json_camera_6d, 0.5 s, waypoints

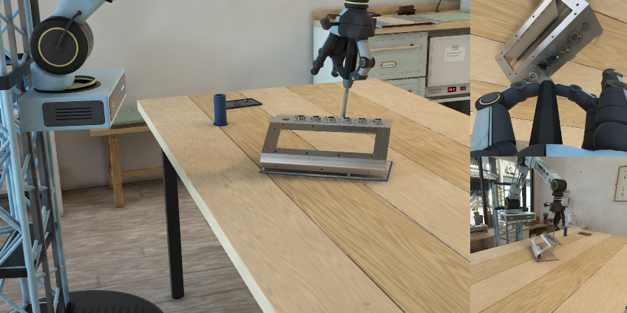R 289 -203 1777, -7 95 30, -47 -30 83, 21, tips 0 -26 158, 30 106 171, 0 19 160, -30 94 176. Camera 579, -3 -95 -31
{"arm": {"position": [0.289, -0.203, 1.777], "rotation": [-0.883, 0.084, -0.463, -0.465, -0.298, 0.833], "gripper": 0.021, "thumb": [0.000, -0.026, 0.158], "index": [0.030, 0.106, 0.171], "middle": [0.000, 0.019, 0.160], "ring": [-0.030, 0.094, 0.176]}}

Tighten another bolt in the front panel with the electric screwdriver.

{"arm": {"position": [0.275, -0.204, 1.790], "rotation": [-0.883, 0.145, -0.447, -0.466, -0.151, 0.872], "gripper": 0.006, "thumb": [0.000, -0.014, 0.153], "index": [0.030, 0.106, 0.171], "middle": [0.000, -0.001, 0.149], "ring": [-0.030, 0.095, 0.176]}}
